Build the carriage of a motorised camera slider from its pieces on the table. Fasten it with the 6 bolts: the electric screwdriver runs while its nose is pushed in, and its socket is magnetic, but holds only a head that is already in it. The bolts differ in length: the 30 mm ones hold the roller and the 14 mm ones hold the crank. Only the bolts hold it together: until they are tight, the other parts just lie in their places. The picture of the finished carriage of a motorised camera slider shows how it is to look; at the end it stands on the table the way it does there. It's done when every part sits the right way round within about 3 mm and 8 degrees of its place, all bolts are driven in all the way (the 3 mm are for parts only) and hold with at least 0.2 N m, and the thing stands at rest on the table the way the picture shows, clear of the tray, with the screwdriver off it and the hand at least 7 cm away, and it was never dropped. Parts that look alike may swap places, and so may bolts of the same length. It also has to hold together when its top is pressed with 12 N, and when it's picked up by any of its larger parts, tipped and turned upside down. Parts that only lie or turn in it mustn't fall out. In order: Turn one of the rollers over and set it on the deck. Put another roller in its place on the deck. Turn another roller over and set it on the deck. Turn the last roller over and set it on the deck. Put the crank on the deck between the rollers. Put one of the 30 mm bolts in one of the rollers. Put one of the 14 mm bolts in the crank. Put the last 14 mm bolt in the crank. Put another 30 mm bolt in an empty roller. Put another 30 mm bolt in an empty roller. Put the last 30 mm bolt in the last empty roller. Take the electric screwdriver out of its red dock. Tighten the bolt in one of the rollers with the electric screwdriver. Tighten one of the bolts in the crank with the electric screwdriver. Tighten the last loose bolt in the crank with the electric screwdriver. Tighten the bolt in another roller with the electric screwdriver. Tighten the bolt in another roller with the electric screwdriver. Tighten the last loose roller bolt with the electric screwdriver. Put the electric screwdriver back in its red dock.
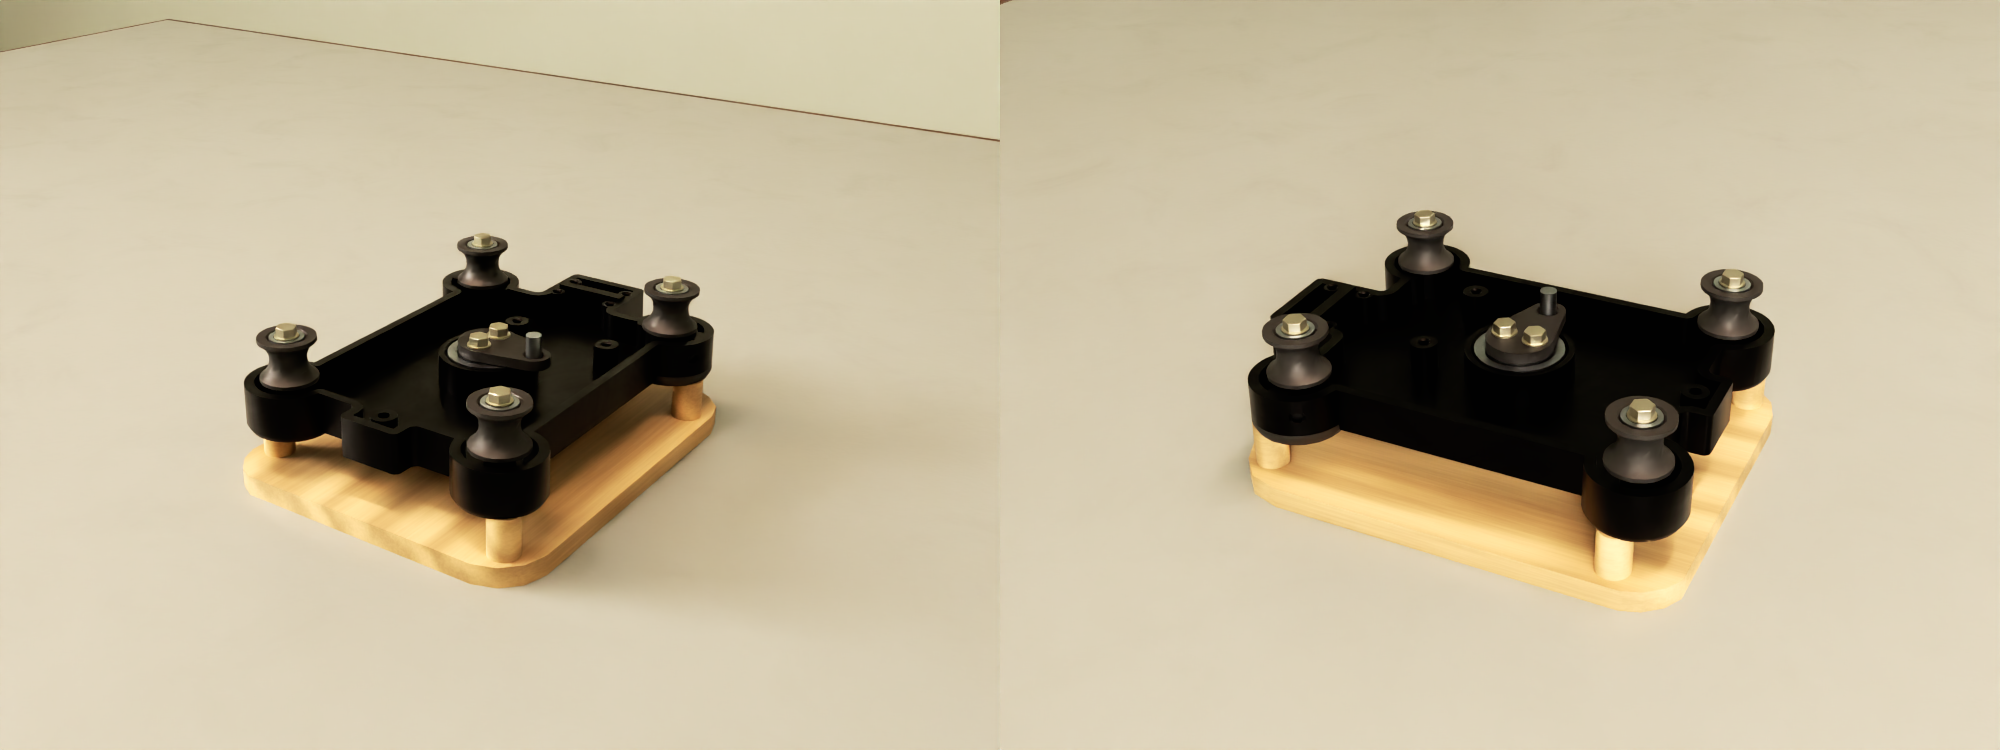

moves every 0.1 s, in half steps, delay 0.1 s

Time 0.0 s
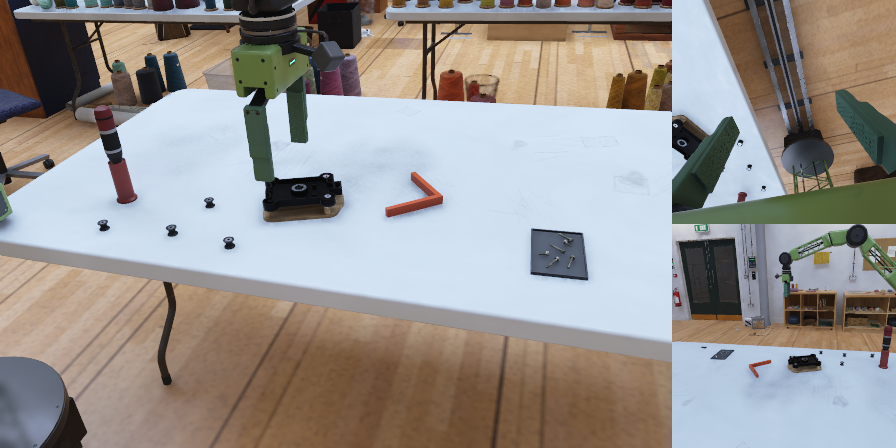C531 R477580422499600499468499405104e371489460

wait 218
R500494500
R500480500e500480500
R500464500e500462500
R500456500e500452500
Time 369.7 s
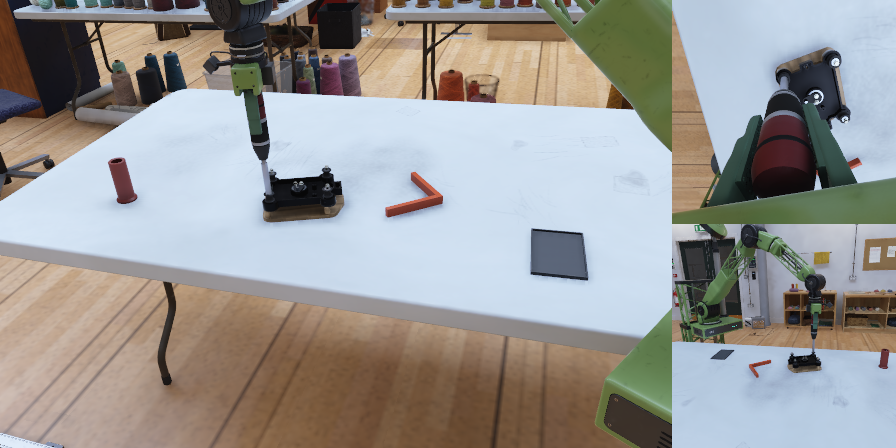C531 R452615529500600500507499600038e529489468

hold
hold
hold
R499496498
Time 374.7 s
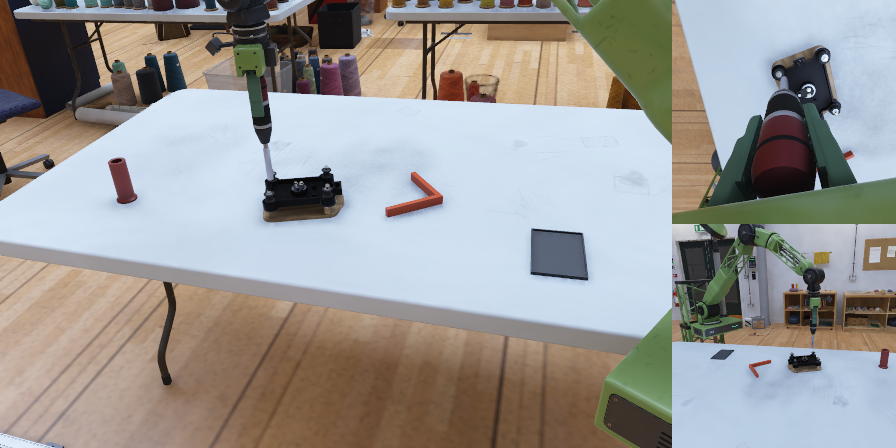C531 R455607533499600501507499600038e533485468

R539506545
R526510530
R515510514
R505506503
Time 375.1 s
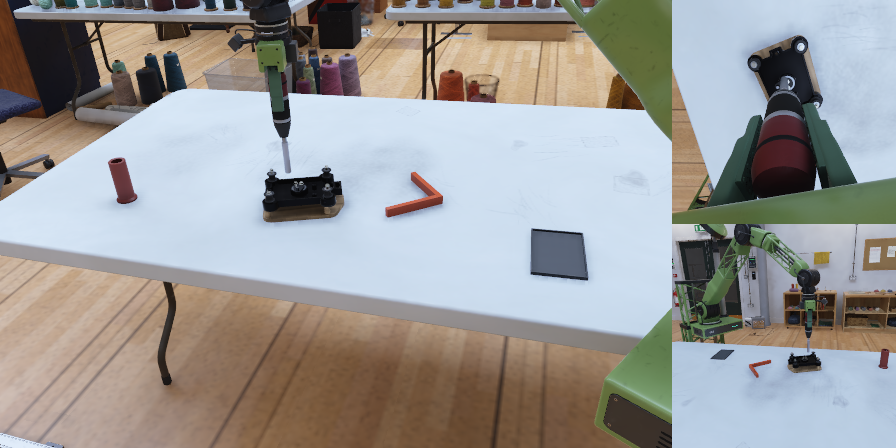C531 R463609542499600500507500600038e537486474

hold
hold
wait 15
R504502502
R510508499
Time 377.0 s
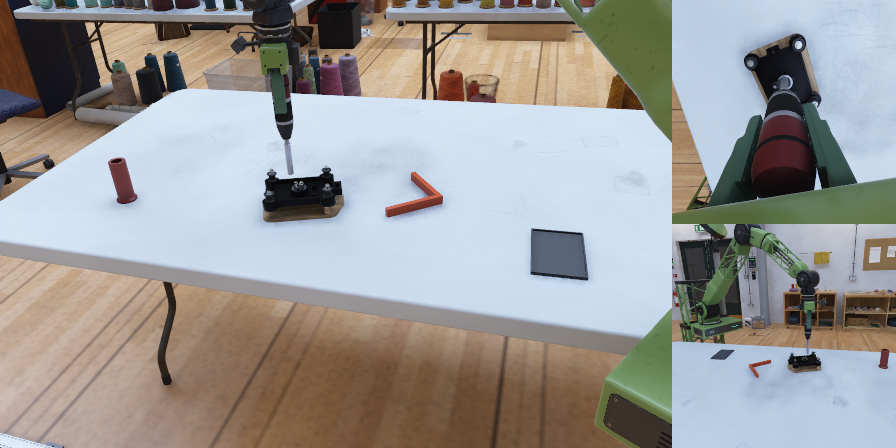C531 R464610542499600501507499600038e537486474

R511512498
R509510498501500502500
R506510500
R503508500
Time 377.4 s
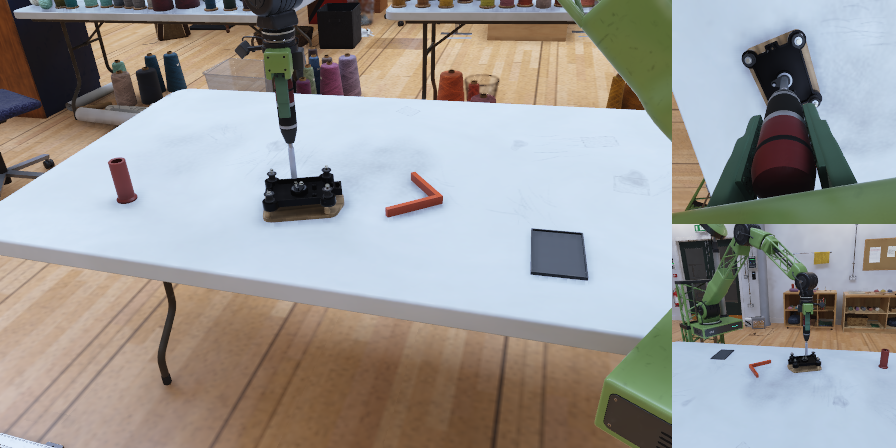C531 R466613542498600501507499600038e538486475

R500508500
R500506500
R500504500
R502504499
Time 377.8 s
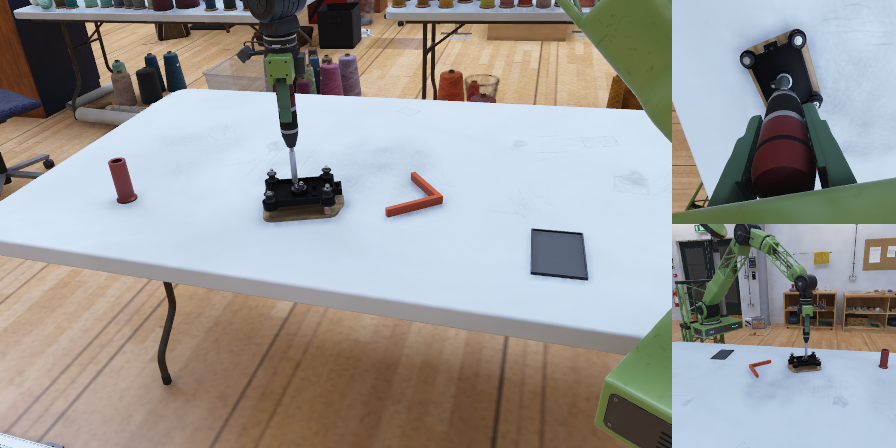C531 R466615542498600501507499600038e537487475

R500504497
R500506497
R499508498
R500510500
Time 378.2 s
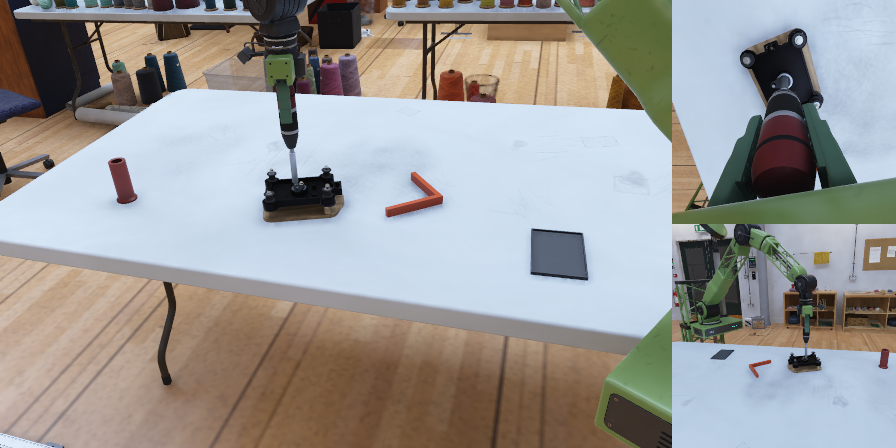C531 R466615542498600501507499600038e537487475

R500512500
R500514500
hold
hold
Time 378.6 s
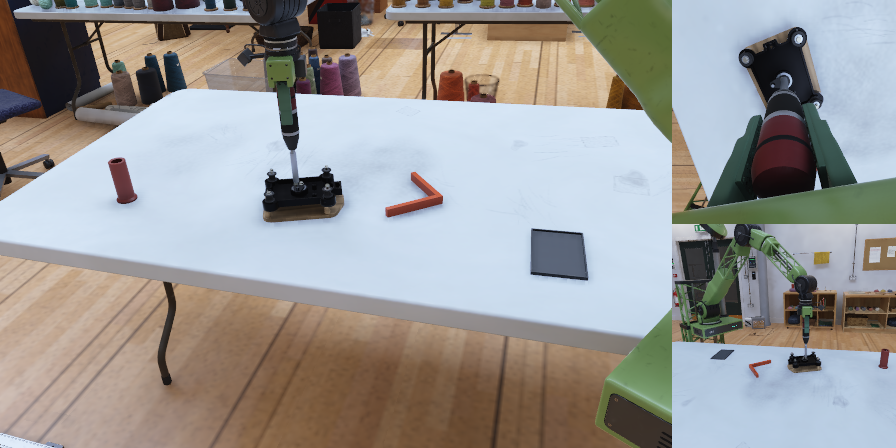C531 R466616542499600501507499600038e537487475

hold
hold
hold
hold
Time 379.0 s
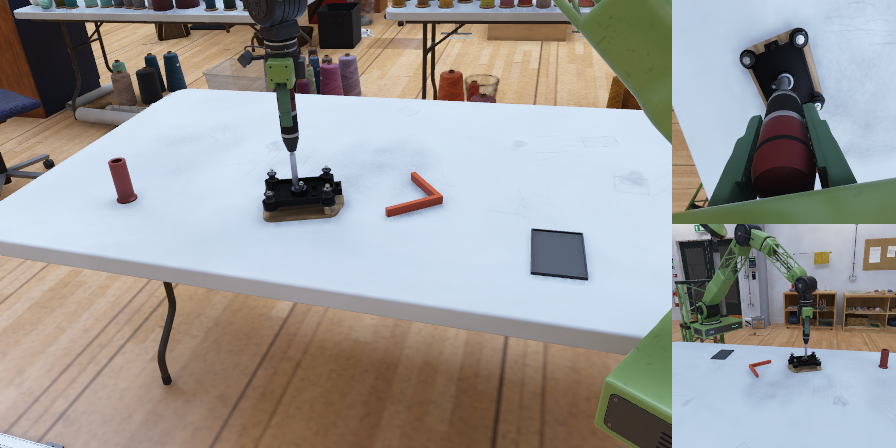C531 R466617542498600501507499600038e537488476

hold
R500508500
hold
R498508501
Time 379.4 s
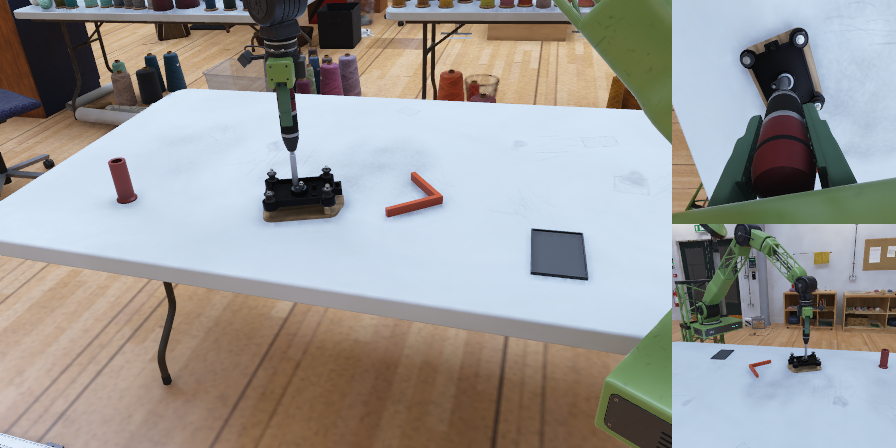C531 R466617542498600500507500600038e537488476

R498508501
hold
hold
hold
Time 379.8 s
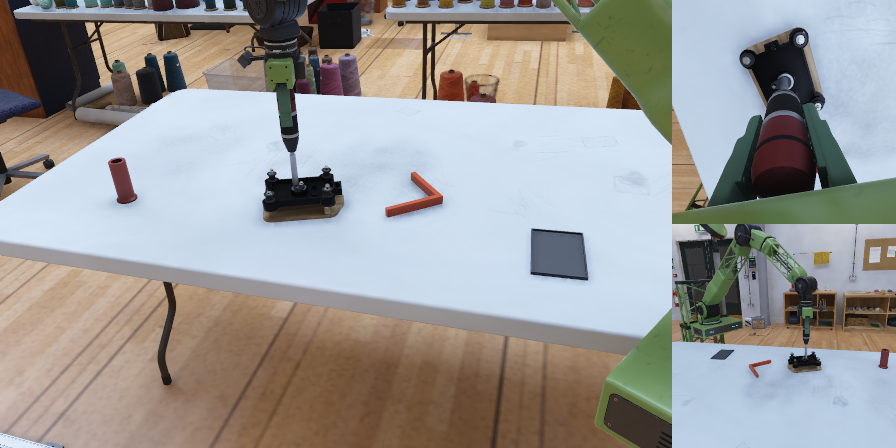C531 R466617542498600500507500600038e537488476

hold
R501508502
hold
R500508500
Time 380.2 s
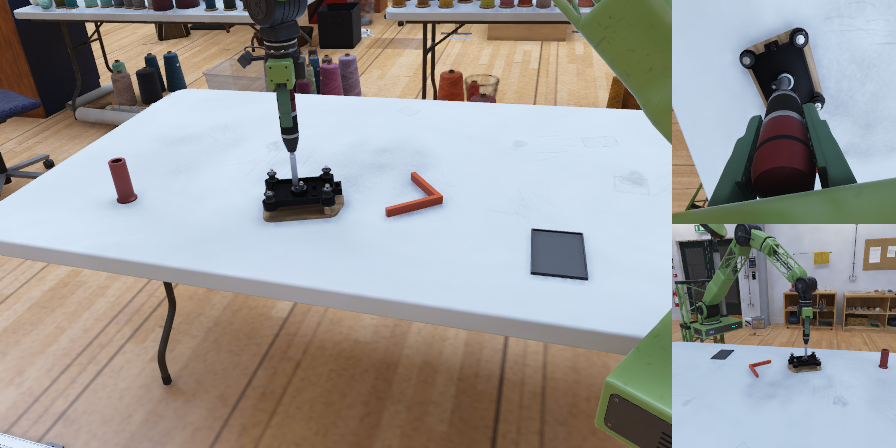C531 R466617542498600501507499600038e537488476

R500508500
hold
hold
hold
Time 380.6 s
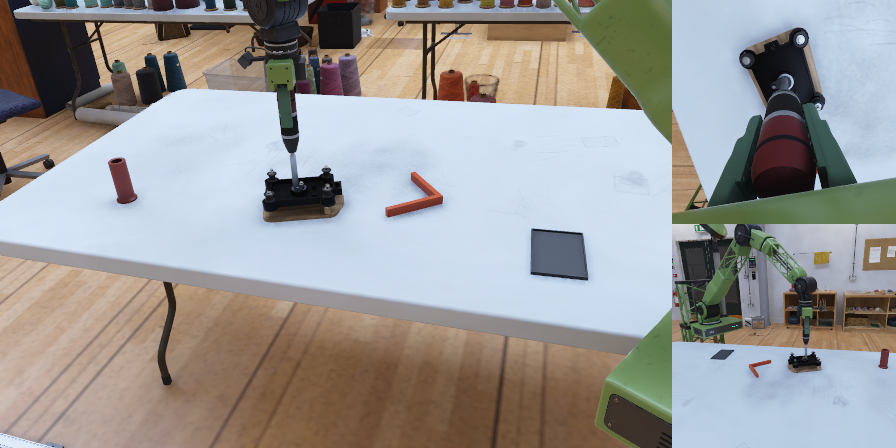C531 R466617542498600501507499600038e537488476

hold
R498508501
hold
hold
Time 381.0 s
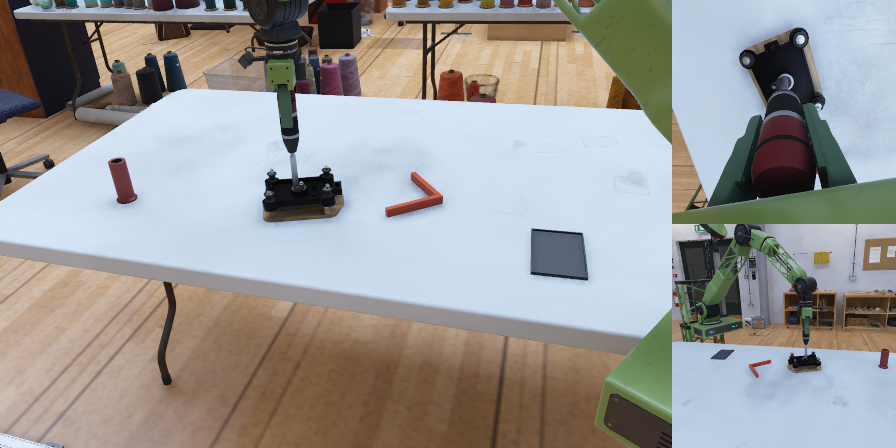C531 R466617542498600501507499600038e536488476

R500508500
hold
R498508501
R498508501
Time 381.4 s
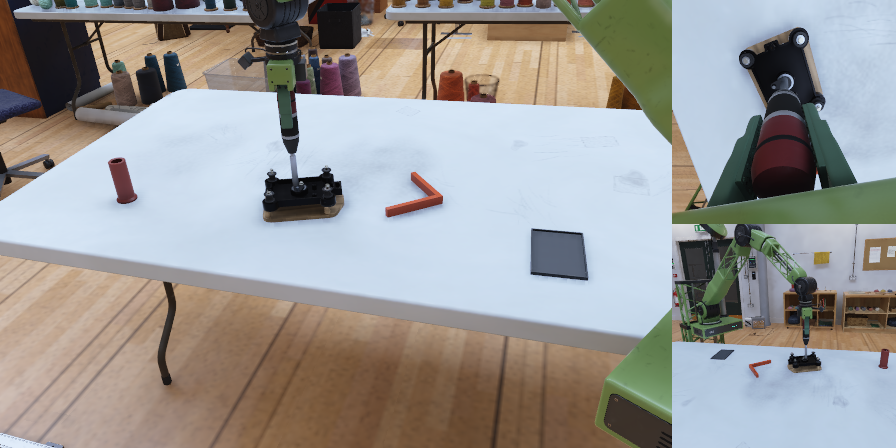C531 R466618542498600501507499600038e536488476

hold
hold
hold
R498508501
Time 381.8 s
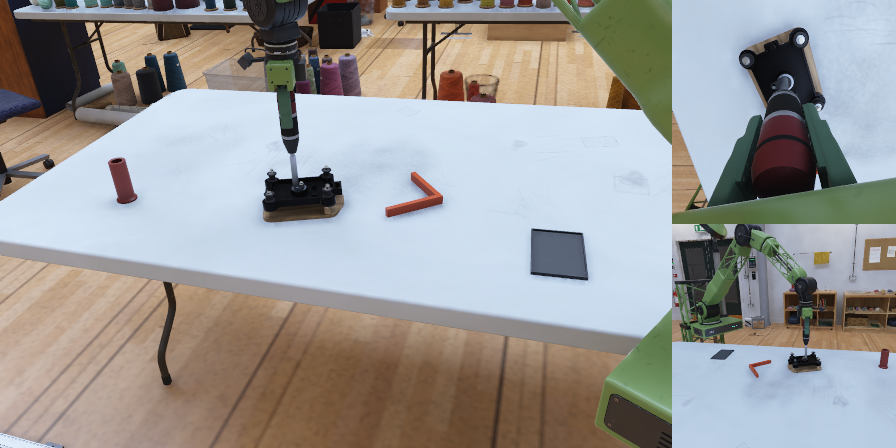C531 R466618542498600501507499600038e536488476

hold
R498508501
hold
hold
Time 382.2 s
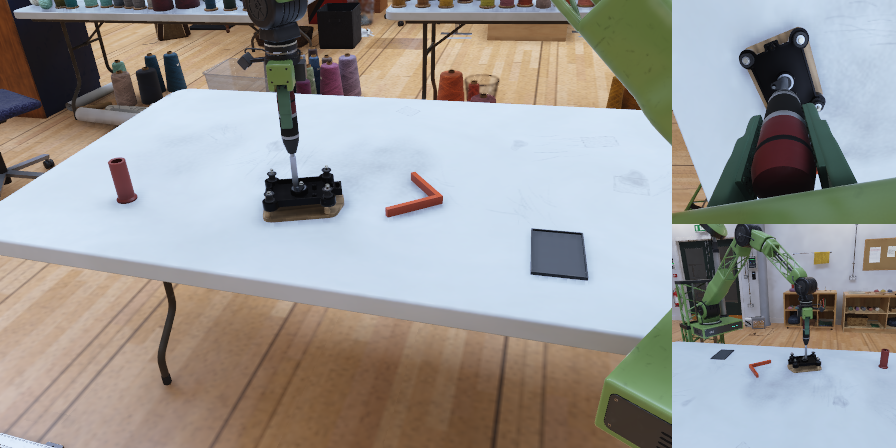C531 R466618542498600501506499600038e536488476

hold
hold
R498510501
hold
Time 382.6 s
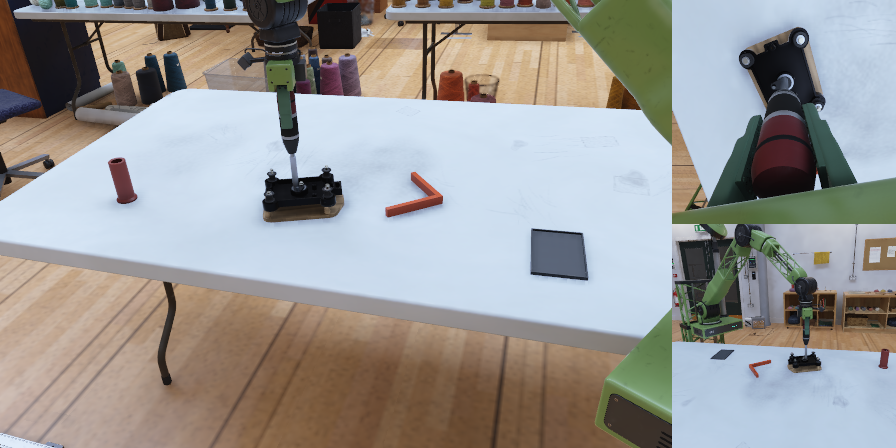C531 R466618542499600501507499600038e536488476

hold
R500508500
hold
hold
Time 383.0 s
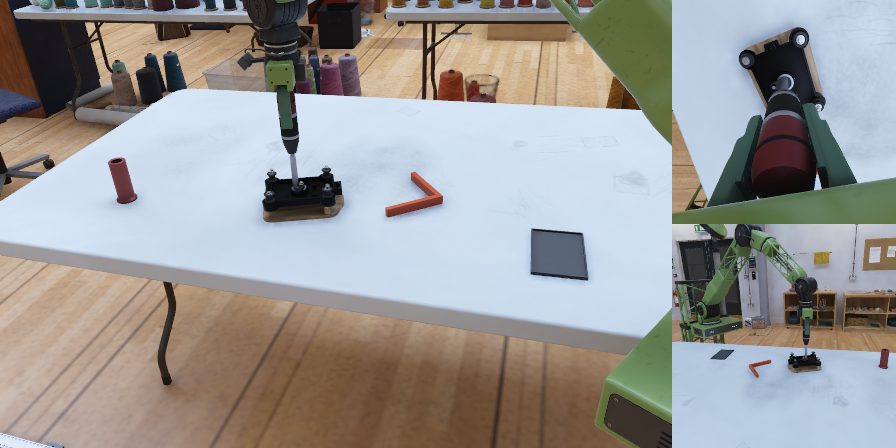C531 R466618542498600501507499600038e536488476

hold
R498488501
R498460501
R500460500
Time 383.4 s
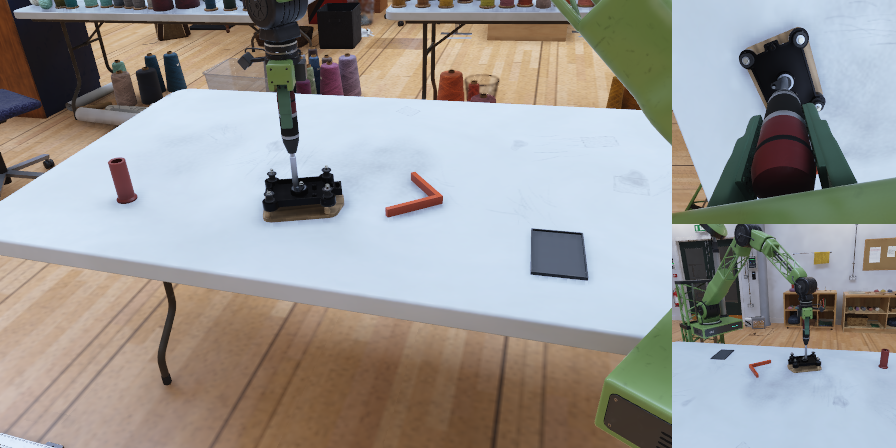C531 R466616542499600501507499600038e537487475

R500474500
hold
hold
hold
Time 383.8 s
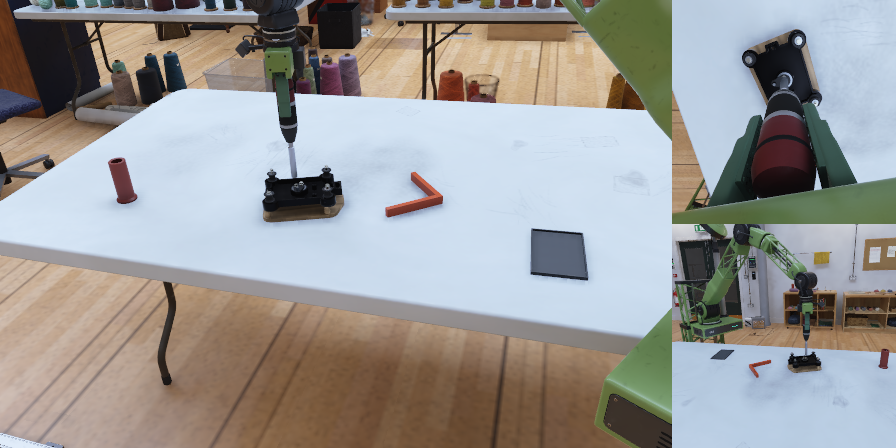C531 R466612542498600501507499600038e538485474

hold
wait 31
R502484499
R503470500
R507478502
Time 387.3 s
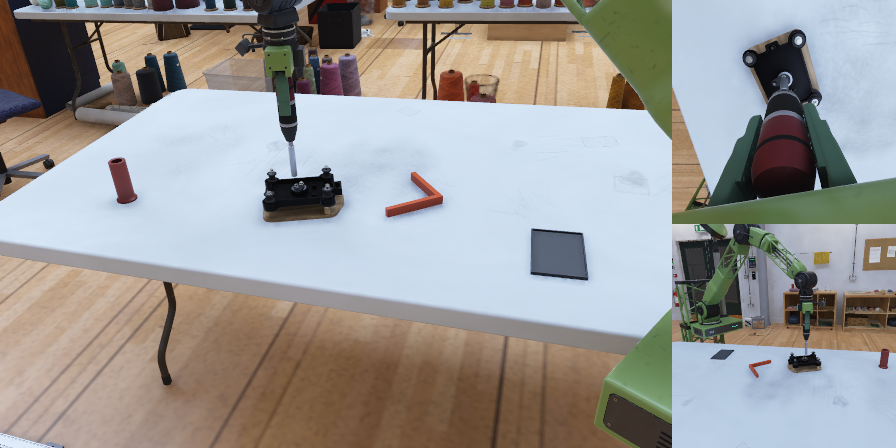C531 R466609542498600501507499600038e539484473

R508504503
R505512503
R503504503
hold
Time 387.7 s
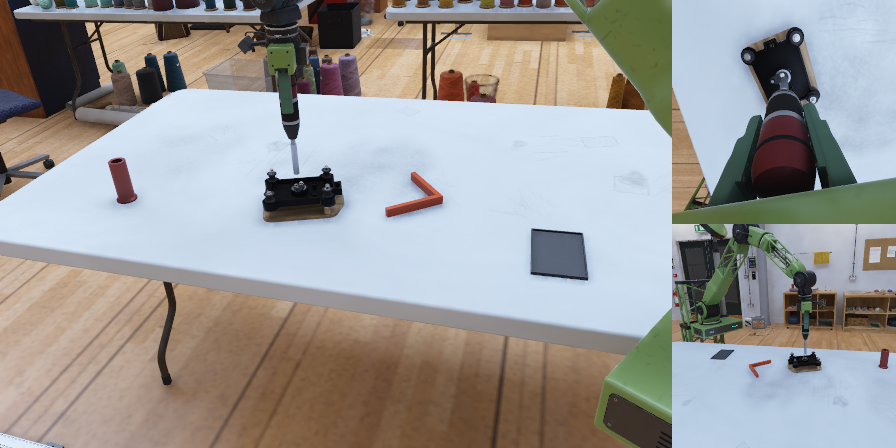C531 R467610543498600501507499600038e539484474

R500498500
hold
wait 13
R503500497
R509504495
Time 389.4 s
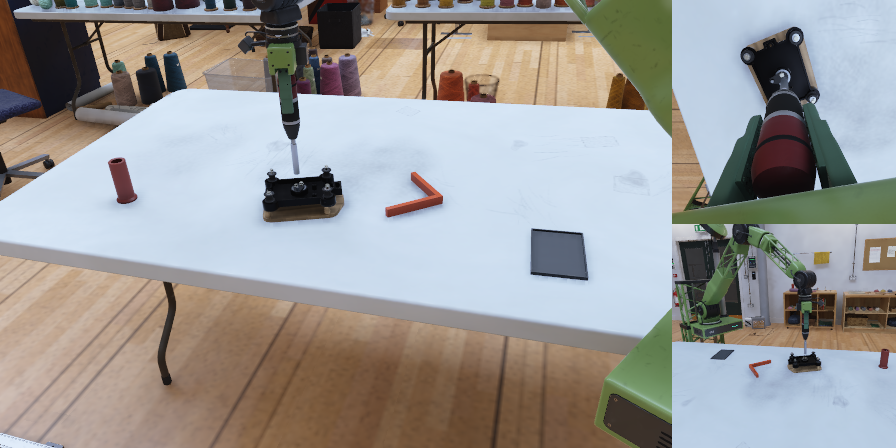C531 R467610543498600501507499600038e539484474

R513508494
R509510495
R505510496
R503510497
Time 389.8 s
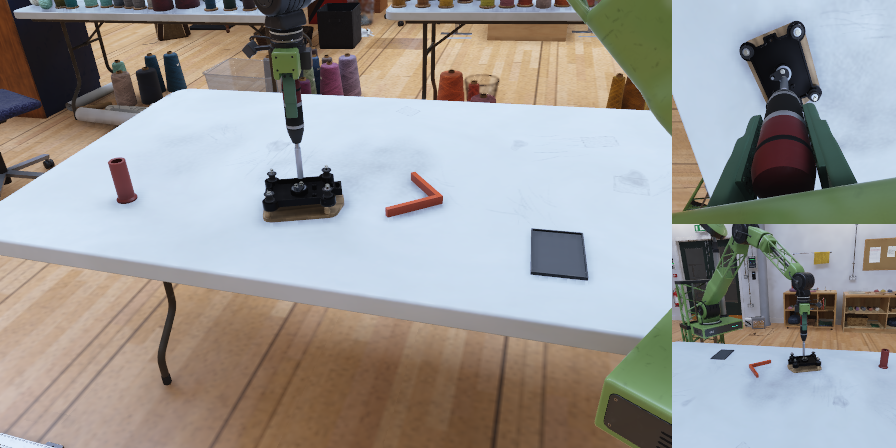C531 R469613541498600501507499600038e540484474

R502508499
R500508500
R500506500
R500504500
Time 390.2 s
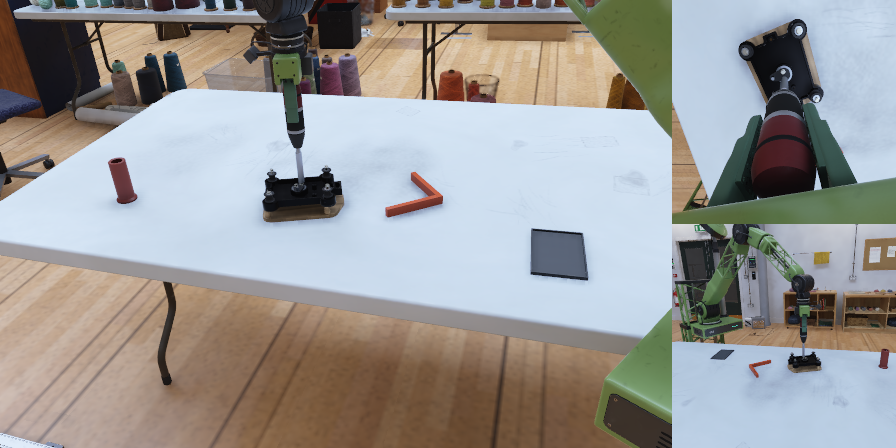C531 R469615541498600501507499600038e539485475

R500502500
R500502500
R500502500
R500504500
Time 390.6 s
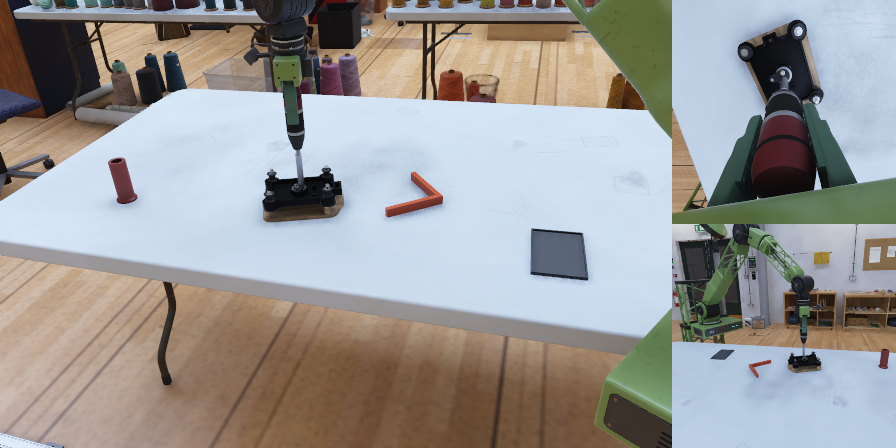C531 R469616541498600502507499600038e539485475

R500508500
R500510500
R500510500
hold
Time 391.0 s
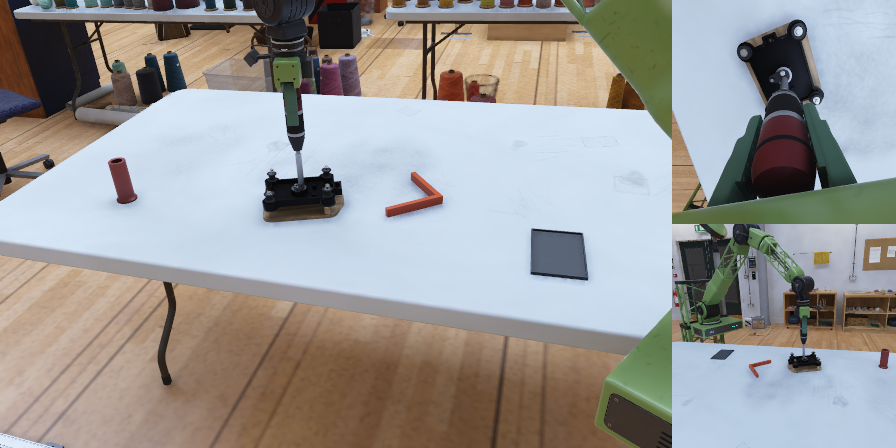C531 R469617541498600501507499600038e539486475

hold
hold
hold
hold
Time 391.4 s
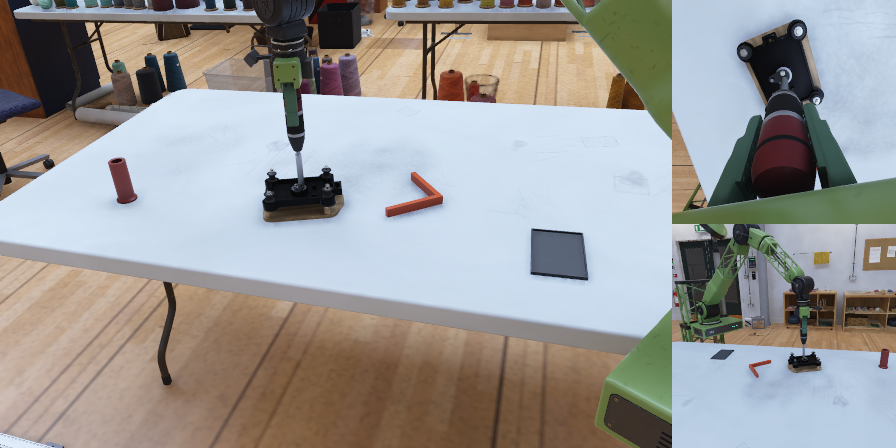C531 R469617541498600501507499600038e539486475

hold
hold
hold
R500508500
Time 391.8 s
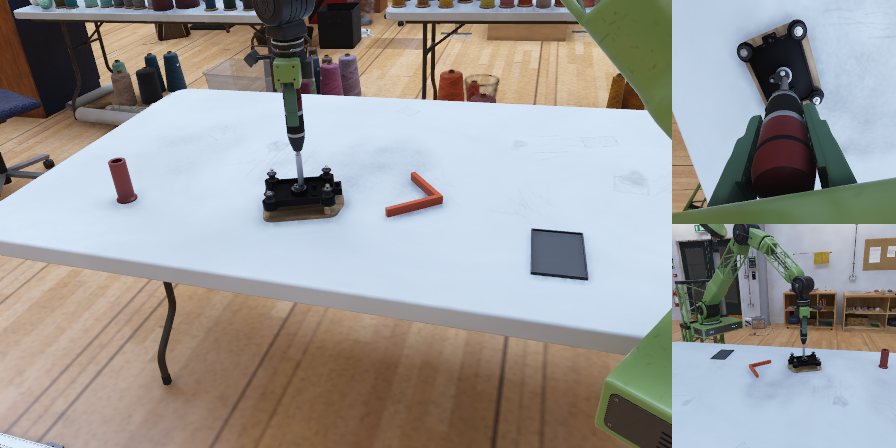C531 R469617541498600501507499600038e539486475

hold
hold
hold
hold
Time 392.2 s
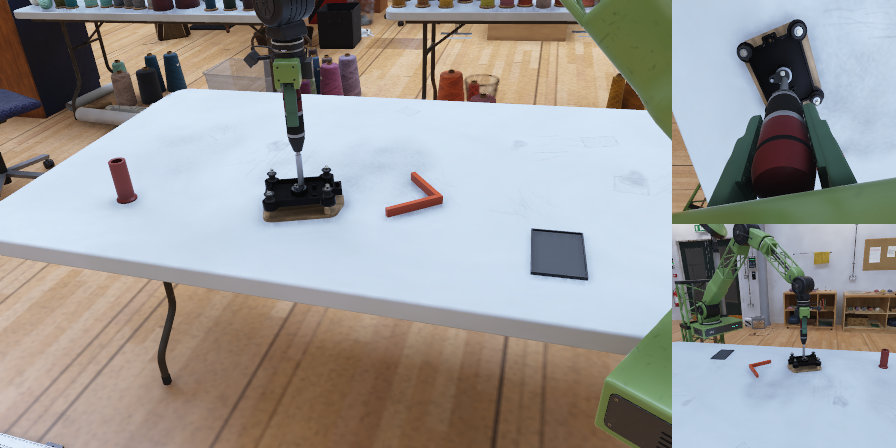C531 R469617541498600501507499600038e538486475

R502508499
hold
hold
R500508500
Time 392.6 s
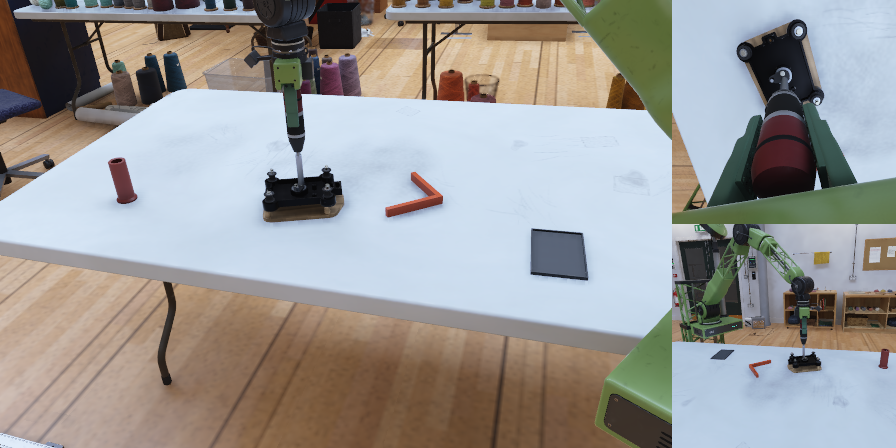C531 R469617541498600501507499600038e539486475

hold
hold
hold
hold
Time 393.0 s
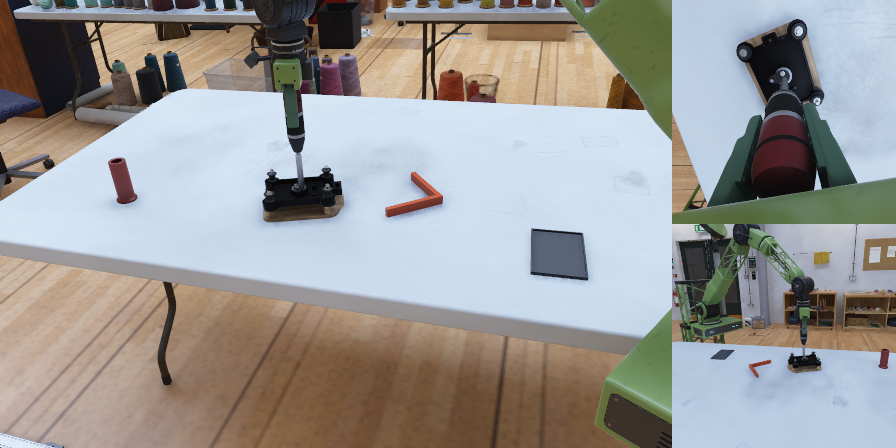C531 R469617541498600501507499600038e538486475

hold
R500508500
hold
hold
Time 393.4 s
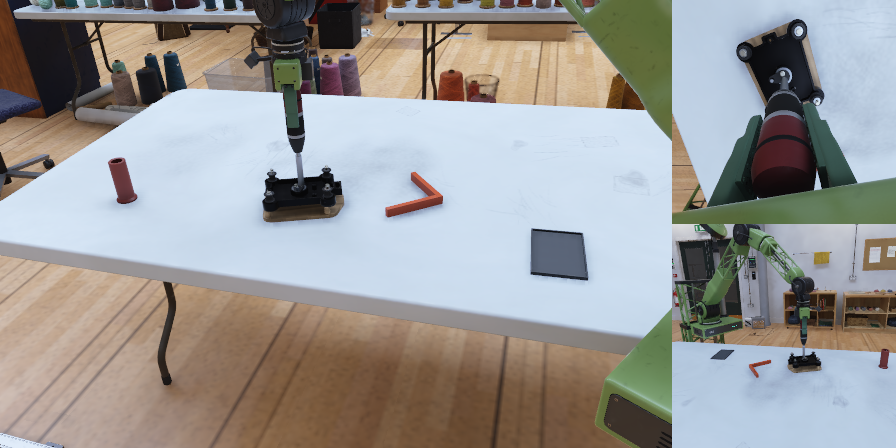C531 R469617542498600501507499600038e538486476

hold
hold
hold
hold
